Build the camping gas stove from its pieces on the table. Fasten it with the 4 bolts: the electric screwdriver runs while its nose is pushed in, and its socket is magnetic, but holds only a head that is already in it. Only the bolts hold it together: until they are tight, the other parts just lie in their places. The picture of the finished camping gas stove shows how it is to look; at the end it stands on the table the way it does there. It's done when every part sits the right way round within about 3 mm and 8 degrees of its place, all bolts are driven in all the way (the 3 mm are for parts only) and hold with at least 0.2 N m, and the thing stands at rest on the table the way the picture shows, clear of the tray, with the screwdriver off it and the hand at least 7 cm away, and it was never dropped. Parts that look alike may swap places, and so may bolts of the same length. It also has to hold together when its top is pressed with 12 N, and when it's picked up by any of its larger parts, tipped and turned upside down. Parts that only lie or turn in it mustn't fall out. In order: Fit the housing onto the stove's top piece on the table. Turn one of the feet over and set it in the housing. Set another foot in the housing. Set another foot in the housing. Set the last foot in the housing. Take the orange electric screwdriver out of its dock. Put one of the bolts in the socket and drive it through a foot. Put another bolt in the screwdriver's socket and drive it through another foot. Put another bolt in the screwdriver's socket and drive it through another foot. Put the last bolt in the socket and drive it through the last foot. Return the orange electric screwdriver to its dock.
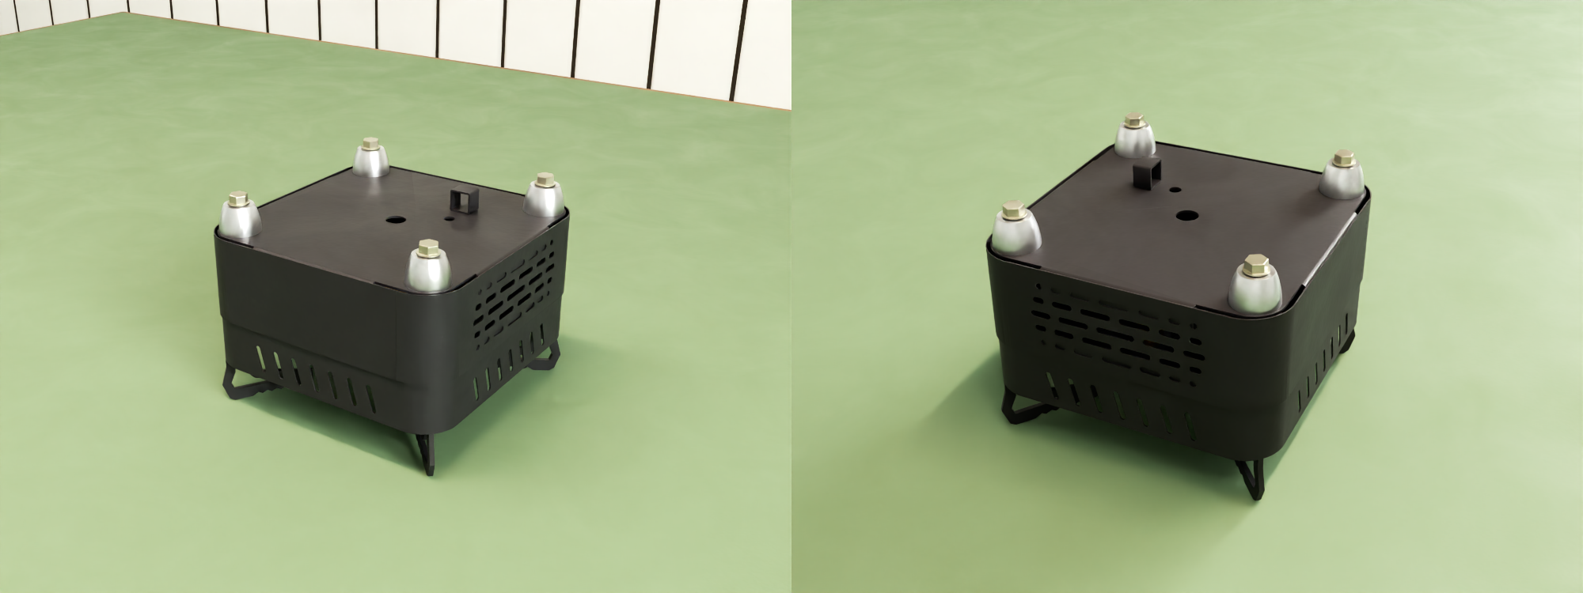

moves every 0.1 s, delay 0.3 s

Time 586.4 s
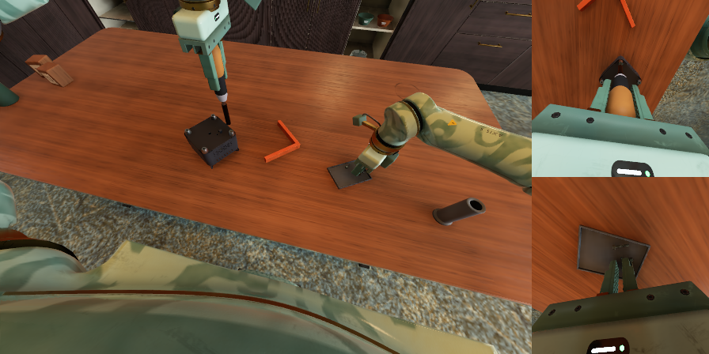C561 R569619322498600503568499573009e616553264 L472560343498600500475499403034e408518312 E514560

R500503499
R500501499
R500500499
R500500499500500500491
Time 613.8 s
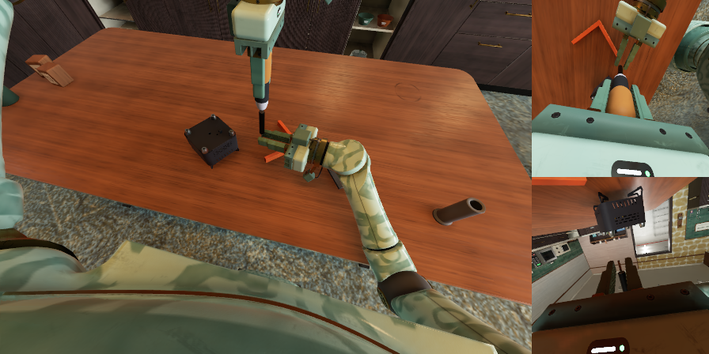C561 R495589329408507538462501408018e570608243 L496554329497600500475499403034e427508314 E514560

L458500512
L454501512
R498499500e496502501 L452501511
R493499501499500497500 L451500512500500500500
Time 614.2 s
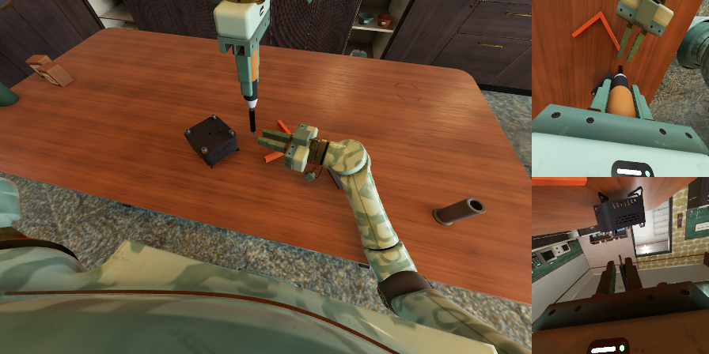C561 R495589329408507538462501408018e570608243 L488555331497600500475499403034e420510313 E514560

R485500502497501494497 L451500512
R475499504495501490507 L451500512
R467500505494502487497 L451501512500500500500
R463499507493502485500 L454500512
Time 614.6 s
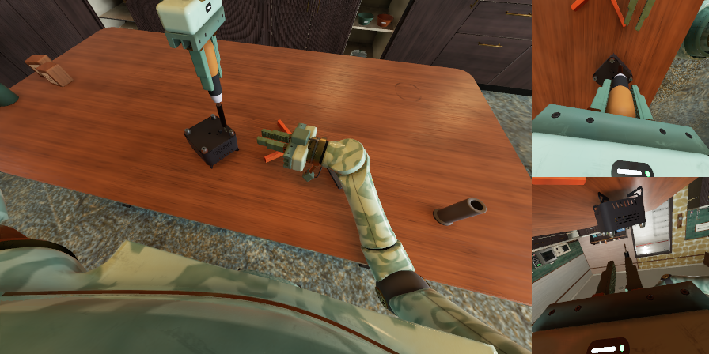C561 R494588329408509538462501408018e569608244 L469555336497600500475499403034e404514308 E514560

R461499507492502484500 L462502510
R462499508493503484500 L476506505
R465504507494503486500 L488508502
R472512506496501491500e483485519 L496504500
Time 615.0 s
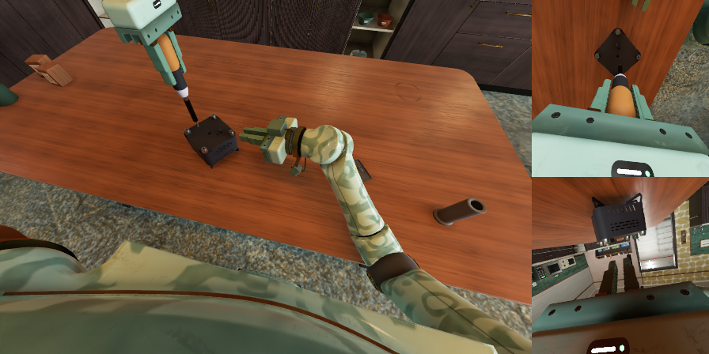C561 R479588331413531538460500408012e561601258 L446556342498600500475499403034e389519299 E514560

R480519506498501495503e492491510
R487521505
R491518503500500500495
R496514501
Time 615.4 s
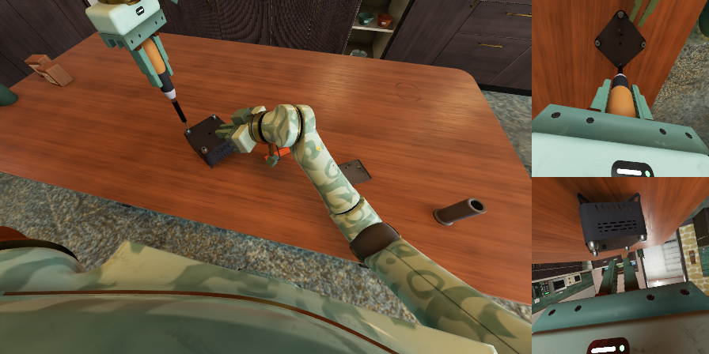C561 R466591334420547538457500410012e554595265 L442559343498600500475499403034e387521298 E514560

R499509501
R501507500
R500507499
hold
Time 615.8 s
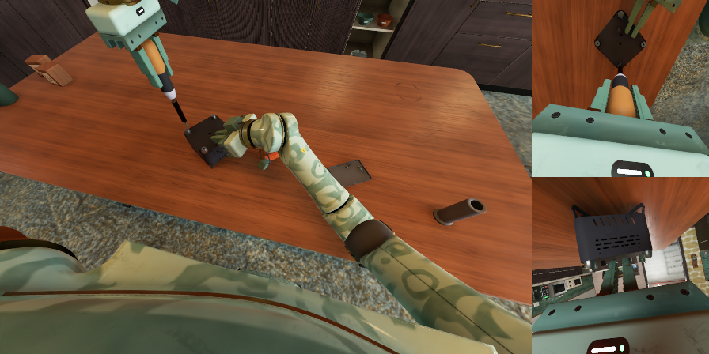C561 R462598336421548538457500410010e552595265 L442559343498600500475499403034e387521298 E514560

hold
hold
L500499500
hold
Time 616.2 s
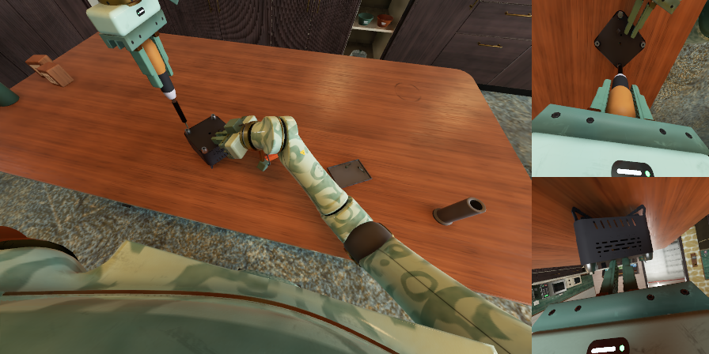C561 R462599337420547538457501410010e551596265 L442559343498600500475499403034e387521299 E514560

hold
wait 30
L498500501
L495500502
L494501502
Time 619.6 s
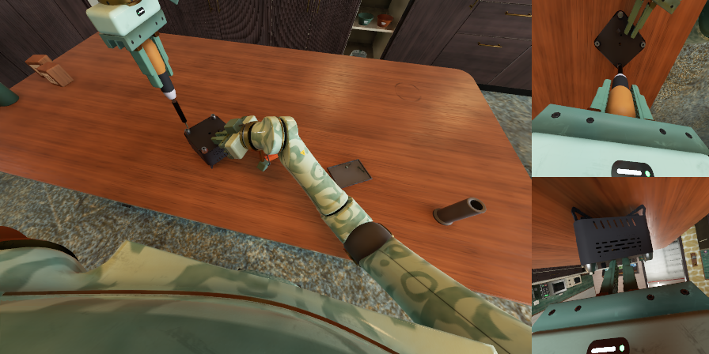C561 R462599336420547538457501410010e551596265 L442559343498600500475499403034e387521299 E514560

L496502501
L498504500
L499505500
L500505501
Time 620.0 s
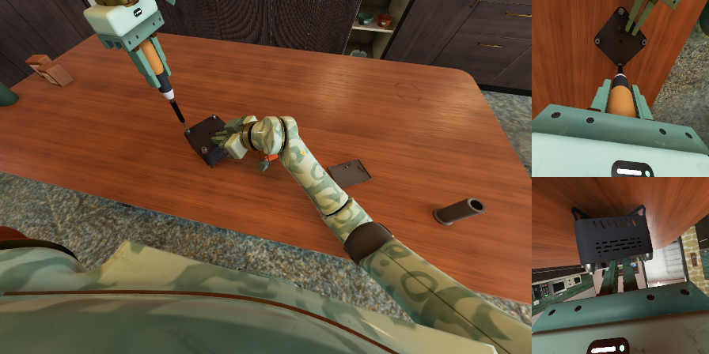C561 R462599336420547538457501410010e551596265 L440559344498600500475499403034e387522298 E514560

L500505501
L499505501
L499504500
L499504500
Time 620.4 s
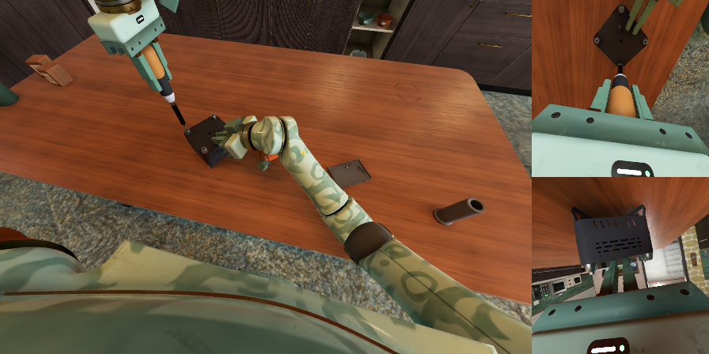C561 R462599336420547538457501410010e551596265 L440562344498600500475499403034e386523298 E514560

L499503500
L500502500
L500502500
hold
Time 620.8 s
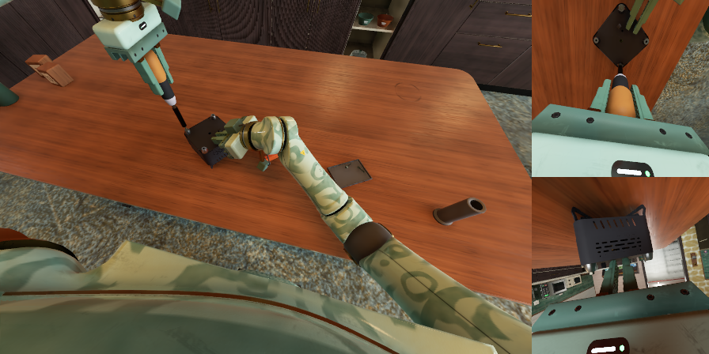C561 R462599336420547538457501410010e551596265 L439564344498600500475499403034e386524298 E514560

hold
hold
hold
L500500500
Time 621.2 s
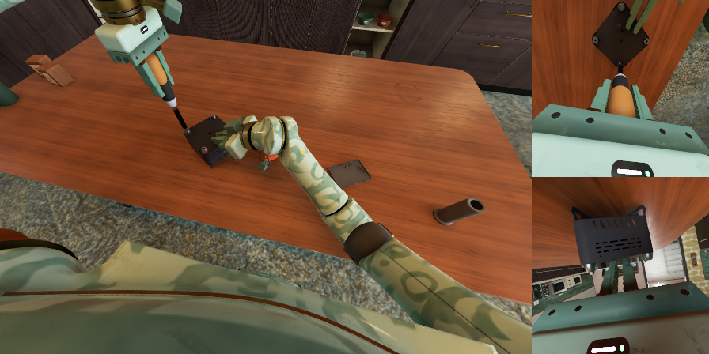C561 R462599336420547538457501410010e551596265 L439565344498600500475499403034e385525298 E514560

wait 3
L500500500
L500503500
L500505500
L500506500
R501507500 L499506501
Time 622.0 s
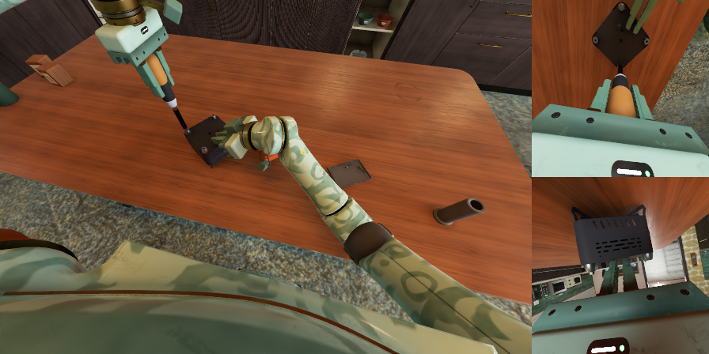C561 R462599336420547538457501410010e551596265 L439565344498600500475499403034e385525297 E514560

hold
hold
L500505500
hold
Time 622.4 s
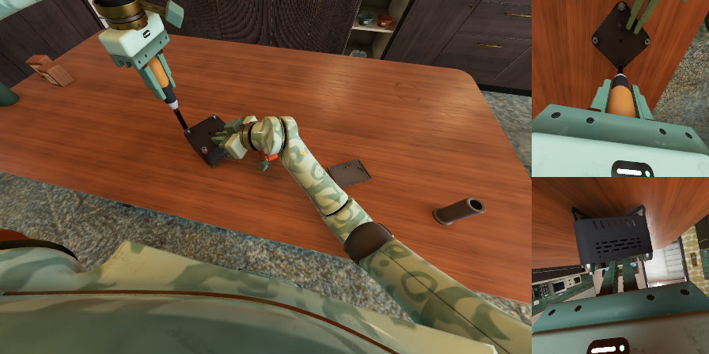C561 R462599337420547539457501410010e551596265 L439566344498600500475500403034e385526298 E514560

hold
hold
L499505501
hold
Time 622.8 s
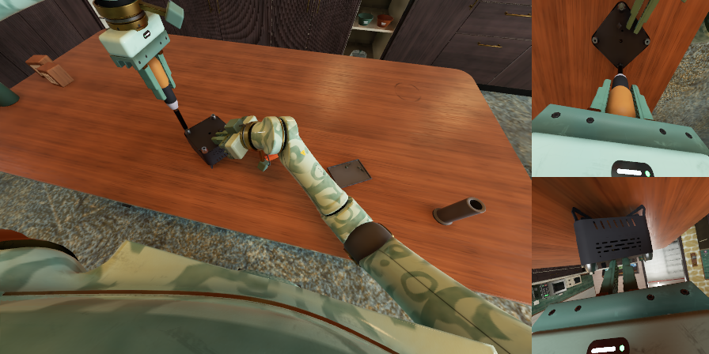C561 R462599337420547539457501410010e551596265 L439567344498600500475500403034e385526298 E514560

hold
L500505500
hold
hold
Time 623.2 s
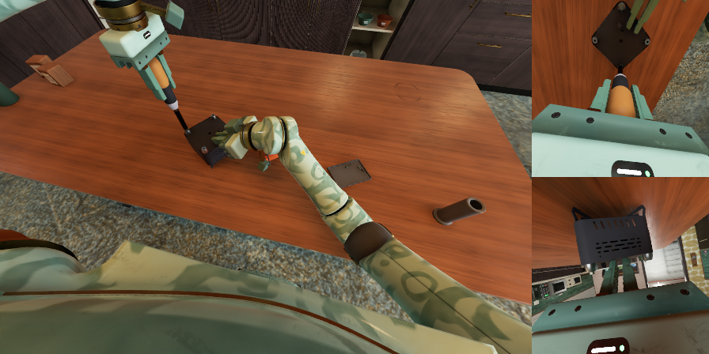C561 R462599337420547539457501410010e551596265 L439567344498600500475500403034e385526298 E514560

L499505501
hold
hold
L500505500
